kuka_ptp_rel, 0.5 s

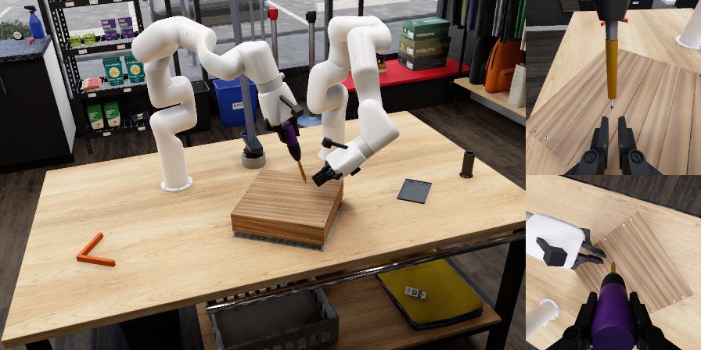R joints 21 -1 15 104 11 62 12, 473 12 341, 11 29 -95, 35 -91 -23, 36. L joints -23 11 29 129 64 62 -132, 483 114 167, -7 -84 -54, -100 9 0, 11. Camera 1753 -376 946, -85 20 -49, 26 96 -6

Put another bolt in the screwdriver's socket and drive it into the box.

R: PTP_REL {A1 1.70, A2 4.97, A3 1.53, A4 -5.55, A5 -4.52, A6 1.85, A7 4.77}
R: GRIP(0.0)
L: PTP_REL {A1 -3.76, A2 -9.22, A3 -5.11, A4 5.71, A5 -13.33, A6 -1.09, A7 -5.14}
